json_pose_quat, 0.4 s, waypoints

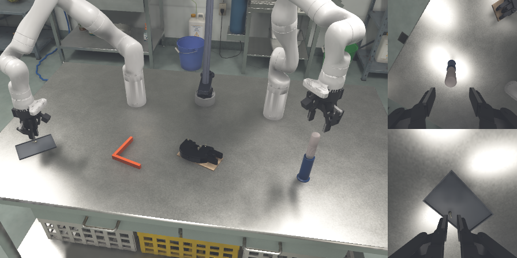R 425 -659 64, 0 -7 -100, 100 -9 0, 17. L 445 432 273, 0 0 -100, -80 -60 0, 62. Camera 1390 157 978, -76 -12 -64, -15 99 0
{"right": {"position": [0.425, -0.659, 0.064], "rotation": [0.025, 0.736, 0.676, -0.024], "gripper": 0.017}, "left": {"position": [0.445, 0.432, 0.273], "rotation": [0.000, 0.896, -0.445, -0.001], "gripper": 0.062}}

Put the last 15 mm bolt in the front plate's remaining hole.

{"right": {"position": [0.418, -0.658, 0.042], "rotation": [0.027, 0.672, 0.739, -0.022]}}
